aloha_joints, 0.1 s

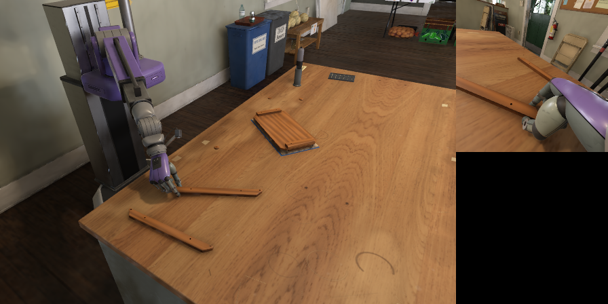R joints 30 75 89 0 -32 38, 669 -320 15, 37 22 -91, 51 -86 0, 5, tips 15 30 121, 15 66 122, 6 34 79, -8 29 71, -16 30 62. Torso joints 595. Base. Camera 1244 -839 698, -47 67 -58, 83 56 -2
[0.521, 1.314, 0.089, -0.003, -0.554, 0.661, 0.05, 0.015, 0.030, 0.121, 0.015, 0.066, 0.122, 0.006, 0.034, 0.079, -0.008, 0.029, 0.071, -0.016, 0.030, 0.062, 0.595, 0.000, 0.000, 0.000]

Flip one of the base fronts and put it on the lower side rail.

[0.521, 1.313, 0.089, -0.003, -0.554, 0.661, 0.00, 0.016, 0.038, 0.119, 0.016, 0.058, 0.121, 0.006, 0.032, 0.075, -0.008, 0.028, 0.067, -0.016, 0.030, 0.060, 0.595, 0.000, 0.000, 0.000]
